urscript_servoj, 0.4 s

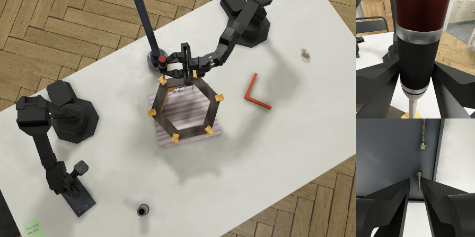R joints -26 2 132 0 46 -132, 316 -596 15, 0 0 -100, -96 -28 0, 12. L joints 62 4 89 72 54 97, 155 -43 342, -41 -86 -29, -90 43 -1, 30. Camera 515 -192 1414, -16 10 -98, 50 87 0
servoj([-0.4564, 0.0313, 2.3030, -0.0029, 0.8081, -2.3061]) # right
rq_move(210) # right
servoj([1.0854, 0.0764, 1.5620, 1.2494, 0.9372, 1.7002]) # left
rq_move(140) # left

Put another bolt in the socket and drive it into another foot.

servoj([-0.4559, 0.0311, 2.3027, -0.0018, 0.8063, -2.3069]) # right
rq_move(249) # right
servoj([1.0862, 0.0768, 1.5488, 1.2302, 0.9394, 1.7262]) # left
rq_move(157) # left
